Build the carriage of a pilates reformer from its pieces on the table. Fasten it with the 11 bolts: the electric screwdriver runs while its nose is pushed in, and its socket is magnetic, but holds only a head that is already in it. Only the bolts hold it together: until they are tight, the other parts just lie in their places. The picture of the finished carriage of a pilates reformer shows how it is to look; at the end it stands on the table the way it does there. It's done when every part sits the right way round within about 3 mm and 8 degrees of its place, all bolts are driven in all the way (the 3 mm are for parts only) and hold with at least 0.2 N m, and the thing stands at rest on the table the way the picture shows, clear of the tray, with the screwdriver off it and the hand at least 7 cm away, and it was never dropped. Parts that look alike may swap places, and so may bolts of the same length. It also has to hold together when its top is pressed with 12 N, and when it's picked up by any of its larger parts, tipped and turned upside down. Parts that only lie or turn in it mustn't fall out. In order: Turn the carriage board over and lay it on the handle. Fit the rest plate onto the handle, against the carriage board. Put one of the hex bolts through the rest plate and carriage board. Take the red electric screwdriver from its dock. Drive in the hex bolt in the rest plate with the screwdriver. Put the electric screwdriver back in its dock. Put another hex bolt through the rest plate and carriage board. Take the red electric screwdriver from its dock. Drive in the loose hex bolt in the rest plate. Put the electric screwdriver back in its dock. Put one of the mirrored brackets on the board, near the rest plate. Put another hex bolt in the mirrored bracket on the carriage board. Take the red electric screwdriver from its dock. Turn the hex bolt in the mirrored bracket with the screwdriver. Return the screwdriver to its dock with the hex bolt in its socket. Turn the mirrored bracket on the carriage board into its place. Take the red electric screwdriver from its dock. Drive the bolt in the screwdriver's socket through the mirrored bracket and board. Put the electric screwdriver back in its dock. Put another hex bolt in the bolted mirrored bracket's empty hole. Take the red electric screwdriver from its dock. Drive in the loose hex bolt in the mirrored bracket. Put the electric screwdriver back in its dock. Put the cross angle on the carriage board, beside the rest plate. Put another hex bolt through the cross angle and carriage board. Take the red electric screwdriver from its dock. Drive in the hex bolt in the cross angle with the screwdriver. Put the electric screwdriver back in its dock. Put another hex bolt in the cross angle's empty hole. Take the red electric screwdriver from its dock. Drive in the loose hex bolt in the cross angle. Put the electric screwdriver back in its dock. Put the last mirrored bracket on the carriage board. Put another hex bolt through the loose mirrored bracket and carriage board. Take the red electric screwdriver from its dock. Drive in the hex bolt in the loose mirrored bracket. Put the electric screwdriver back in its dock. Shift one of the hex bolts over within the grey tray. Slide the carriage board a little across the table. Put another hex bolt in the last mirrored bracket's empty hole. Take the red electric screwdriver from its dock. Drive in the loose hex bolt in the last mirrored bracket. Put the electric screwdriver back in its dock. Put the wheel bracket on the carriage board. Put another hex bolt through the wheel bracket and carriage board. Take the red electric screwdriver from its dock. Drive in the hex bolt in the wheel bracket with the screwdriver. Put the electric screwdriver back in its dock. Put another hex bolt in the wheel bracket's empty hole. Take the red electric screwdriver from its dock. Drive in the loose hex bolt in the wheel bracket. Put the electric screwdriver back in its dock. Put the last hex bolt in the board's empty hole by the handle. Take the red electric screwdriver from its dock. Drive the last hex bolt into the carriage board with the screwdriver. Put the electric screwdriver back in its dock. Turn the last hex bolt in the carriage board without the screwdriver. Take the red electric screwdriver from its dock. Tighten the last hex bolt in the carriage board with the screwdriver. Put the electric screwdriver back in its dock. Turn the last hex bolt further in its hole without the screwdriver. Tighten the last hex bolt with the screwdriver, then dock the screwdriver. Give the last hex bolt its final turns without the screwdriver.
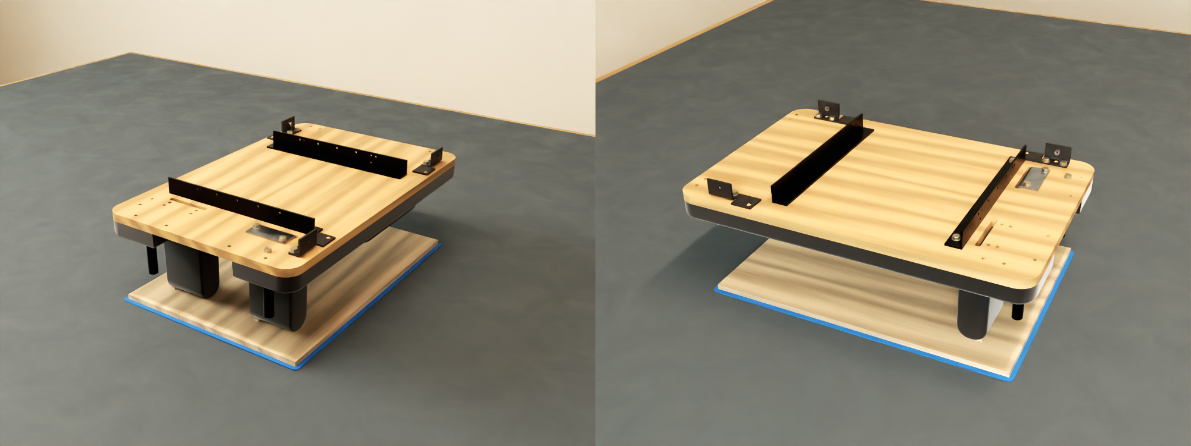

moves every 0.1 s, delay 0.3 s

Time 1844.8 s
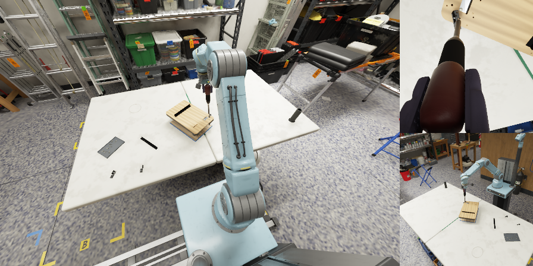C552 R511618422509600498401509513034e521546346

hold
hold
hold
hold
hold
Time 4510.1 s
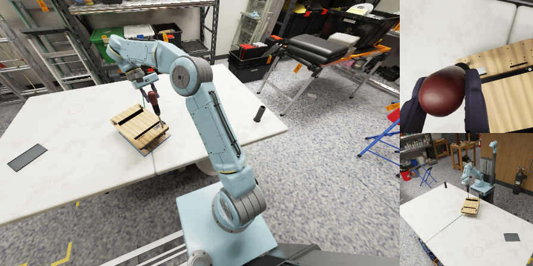C552 R449591367535585461426500433034e496547338

R499500502500517500500
R499501502500517500500
R499501502500517500500
R499501502500513500500
R499501501500507500500
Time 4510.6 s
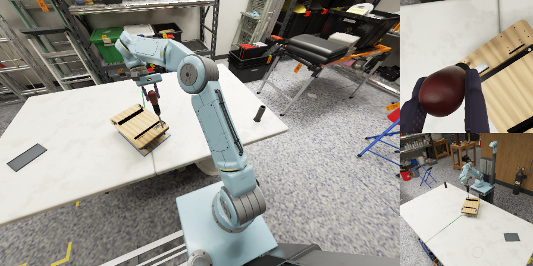C552 R448590368520585452408499460034e501548342

hold
hold
hold
hold
hold
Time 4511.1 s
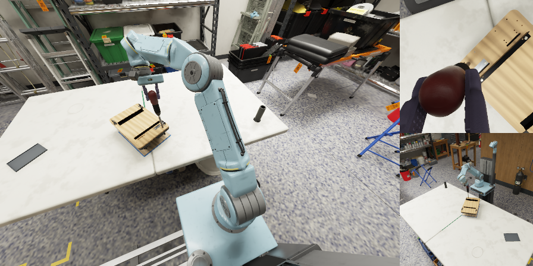C552 R447590368513585449403499475034e504547343

hold
hold
hold
hold
hold
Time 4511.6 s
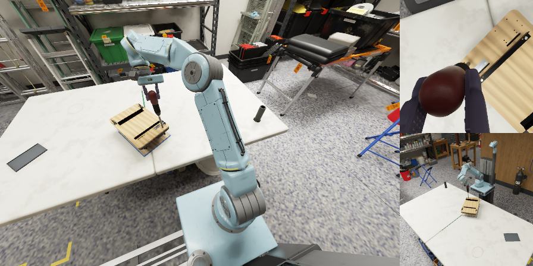C552 R447590368513585449403499475034e504547343

hold
hold
hold
R500501501500504500500
R500501502500511500500
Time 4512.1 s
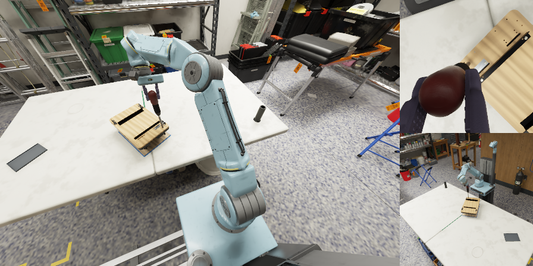C552 R447590368513585449403499475034e504547343

R500501503500515501500
R500501502500516500500
R500501502500517500500
R500501503500517500500
R500501503500516500500
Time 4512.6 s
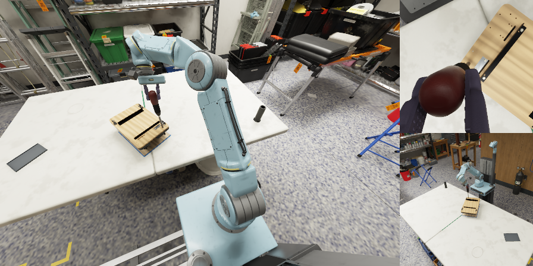C552 R447590369503585447400499492034e506546343

R500501502501516500500
R500500502501516500500
R501500503500516500500e512493495
R500501503500516500500
R501501502501517500500
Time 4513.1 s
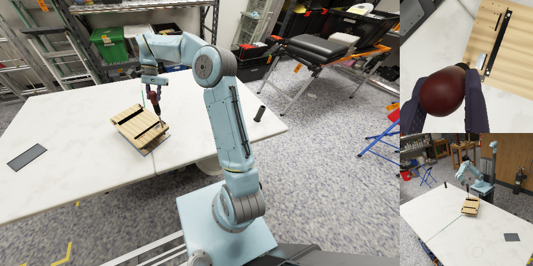C552 R447590370487585449403499524034e512542340

R501501502501516500500
R501500502500516500500
R501500502500516500500
R501500502501516500500
R501500501501511500500
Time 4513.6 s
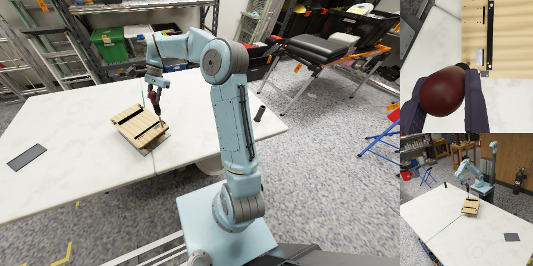C552 R448590371472585455415499552034e517537336

R501500501500505500500
hold
hold
R500500500
hold
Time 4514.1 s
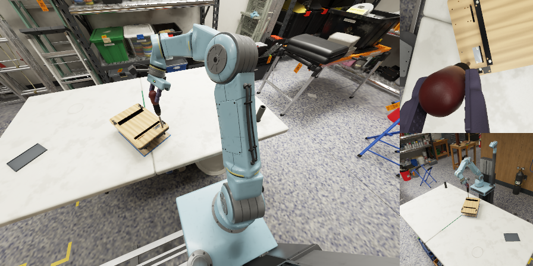C552 R448590372463585462427499568034e520533331

hold
hold
hold
hold
hold
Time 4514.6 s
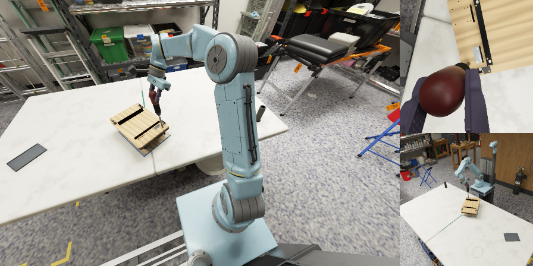C552 R448590372463585462427499568034e520533331

hold
hold
hold
hold
hold
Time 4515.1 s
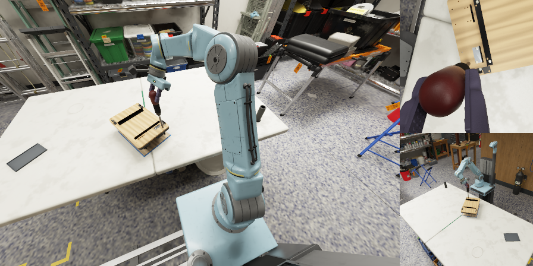C552 R448590372463585462427499568034e520533331

hold
hold
hold
hold
hold
hold
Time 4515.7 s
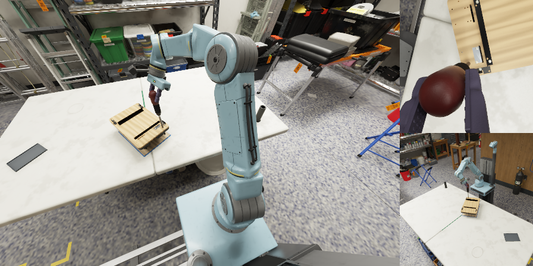C552 R448590372463585462427499568034e520533331

hold
hold
hold
hold
hold
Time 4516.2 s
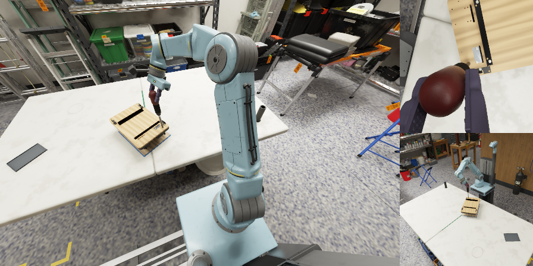C552 R448590372463585462427499568034e520533331

hold
hold
hold
hold
hold
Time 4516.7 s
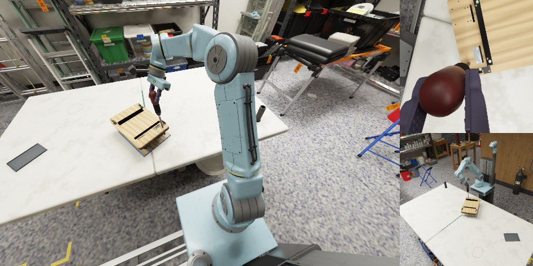C552 R448590372463585462427499568034e520533331

hold
hold
hold
hold
hold
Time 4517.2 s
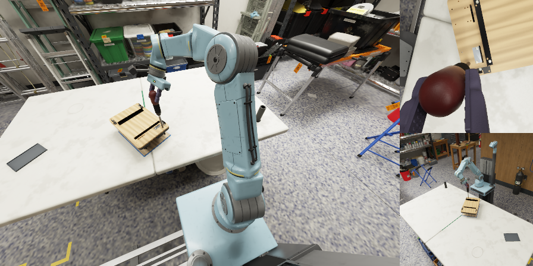C552 R448590372463585462427499568034e520533331

hold
hold
hold
hold
hold
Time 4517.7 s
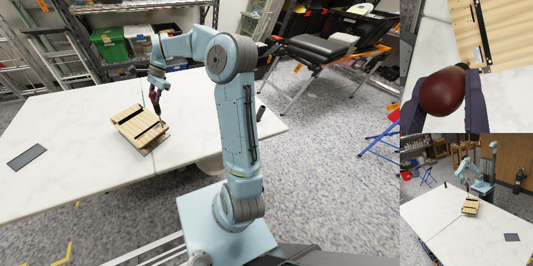C552 R448590372463585462427499568034e520533331

hold
hold
R500500501500506500500
R500500501500513500500
R501499502501516500500
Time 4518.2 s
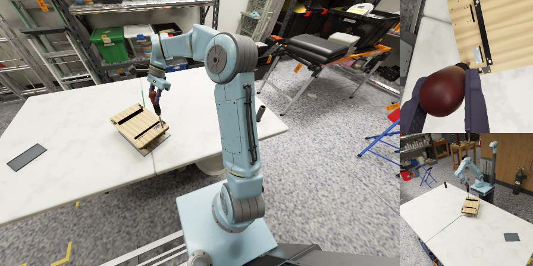C552 R448590372463585462427499568034e520533331

R502499502501516500500
R502500502500516500500
R502500502500516500500
R502500502501517500500
R502500501501516500500
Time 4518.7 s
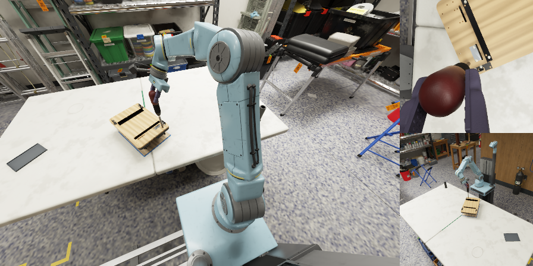C552 R449590373456585471443499582034e521529326

R502500501501516500500
R502501501501516500500
R503500501500516500500
R503500501500517500500
R502500501501516500500
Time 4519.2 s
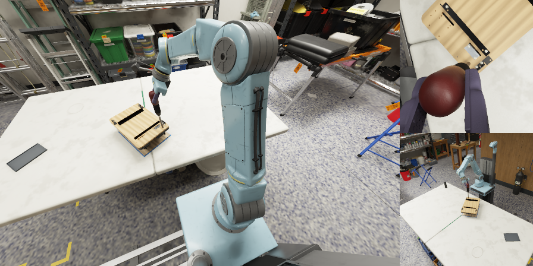C552 R449590373449585486472499596034e522525318

R501500500501515499500
R501500501500510500500
hold
hold
R500500500501500500500
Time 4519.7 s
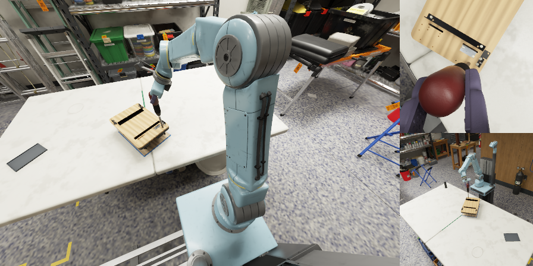C552 R451590374447585502502499600034e522521310

hold
hold
hold
hold
hold
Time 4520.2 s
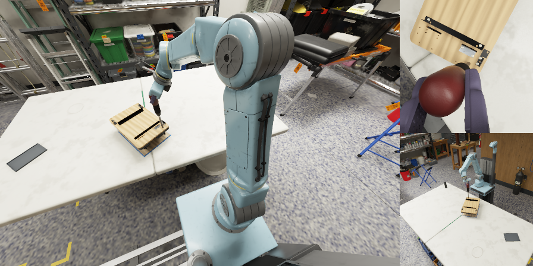C552 R451590374447585504505499600034e522521309

hold
hold
hold
hold
hold
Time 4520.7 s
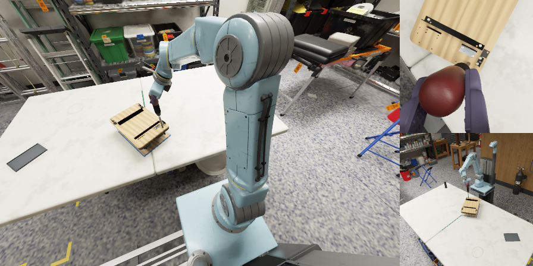C552 R451590374447585504505499600034e522521309

hold
hold
hold
hold
hold
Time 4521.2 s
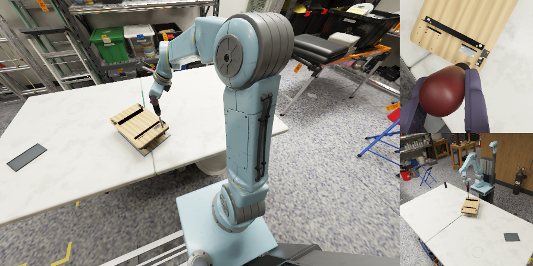C552 R451590374447585504505499600034e522521309

hold
hold
hold
hold
hold
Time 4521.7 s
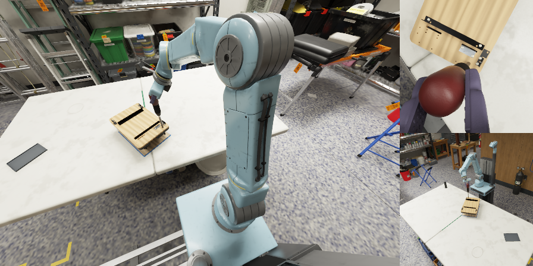C552 R451590374447585504505499600034e522521309

hold
hold
hold
hold
hold
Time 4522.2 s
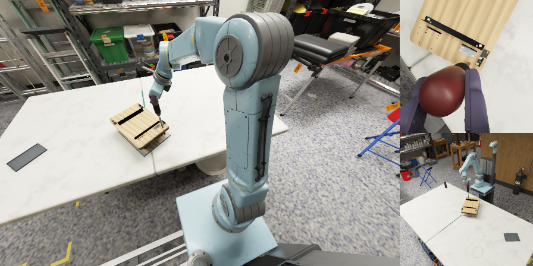C552 R451590374447585504505499600034e522521309

hold
hold
hold
hold
hold
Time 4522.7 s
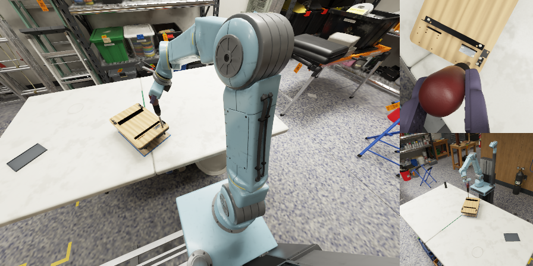C552 R451590374447585504505499600034e522521309

hold
R500500501500504500500
R501500501500511500500
R502500500501515500500
R502499499501516500500
